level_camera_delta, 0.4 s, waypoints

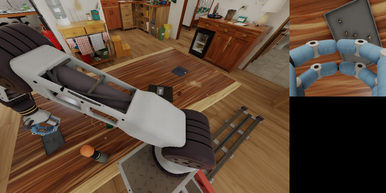R -532 551 208, 12 97 -23, -91 1 -41, 0, tips 18 -7 130, 18 6 130, -18 9 131, -18 -9 131. Base. Head -34 50. Camera 1388, 0 77 64, 100 0 0

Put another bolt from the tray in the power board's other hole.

R595479548461534489500t500501500i500498499m500495498r500504498 B500500500
